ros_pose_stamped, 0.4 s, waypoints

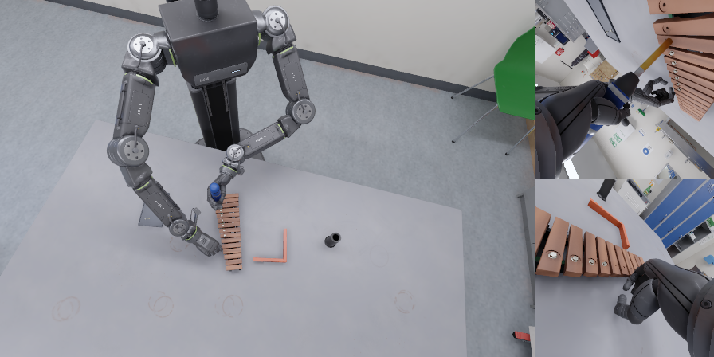R 615 -230 12, 11 8 -99, 79 60 14, 3, tips 15 28 90, 15 51 92, 6 37 62, -8 34 55, -18 33 50. L 514 -158 150, 98 -17 -13, 19 96 22, 0, tips 15 -48 101, 18 -60 104, 4 -34 103, -10 -49 102, -22 -47 91. Base. Camera 851 -162 1137, -35 19 -92, 38 92 5
right_pose: {position: {x: 0.6151, y: -0.2304, z: 0.0117}, orientation: {x: 0.443, y: 0.894, z: 0.063, w: 0.031}}
right_gripper: {position: 0.0030}
right_thumb: {thumb_x: 0.0149, thumb_y: 0.0280, thumb_z: 0.0902}
right_index: {index_x: 0.0150, index_y: 0.0507, index_z: 0.0915}
right_middle: {middle_x: 0.0056, middle_y: 0.0365, middle_z: 0.0619}
right_ring: {ring_x: -0.0082, ring_y: 0.0342, ring_z: 0.0555}
right_little: {little_x: -0.0176, little_y: 0.0331, little_z: 0.0501}
left_pose: {position: {x: 0.5135, y: -0.1583, z: 0.1503}, orientation: {x: 0.148, y: 0.739, z: 0.019, w: 0.657}}
left_gripper: {position: 0.0000}
left_thumb: {thumb_x: 0.0145, thumb_y: -0.0476, thumb_z: 0.1008}
left_index: {index_x: 0.0184, index_y: -0.0596, index_z: 0.1036}
left_middle: {middle_x: 0.0042, middle_y: -0.0338, middle_z: 0.1029}
left_ring: {ring_x: -0.0103, ring_y: -0.0490, ring_z: 0.1024}
left_little: {little_x: -0.0223, little_y: -0.0474, little_z: 0.0906}
base: {forward: 0.0000, left: 0.0000, turn_left: 0.000}

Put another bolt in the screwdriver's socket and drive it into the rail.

right_thumb: {thumb_x: 0.0150, thumb_y: 0.0283, thumb_z: 0.0902}
right_index: {index_x: 0.0150, index_y: 0.0506, index_z: 0.0914}
right_middle: {middle_x: 0.0056, middle_y: 0.0366, middle_z: 0.0616}
right_ring: {ring_x: -0.0082, ring_y: 0.0342, ring_z: 0.0556}
right_little: {little_x: -0.0175, little_y: 0.0333, little_z: 0.0496}
left_pose: {position: {x: 0.5136, y: -0.1583, z: 0.1503}, orientation: {x: 0.148, y: 0.739, z: 0.019, w: 0.657}}
left_thumb: {thumb_x: 0.0141, thumb_y: -0.0595, thumb_z: 0.0948}
left_index: {index_x: 0.0189, index_y: -0.0563, index_z: 0.1037}
left_middle: {middle_x: 0.0042, middle_y: -0.0299, middle_z: 0.1009}
left_little: {little_x: -0.0220, little_y: -0.0473, little_z: 0.0904}
base: {forward: 0.0000, left: -0.0001, turn_left: 0.000}
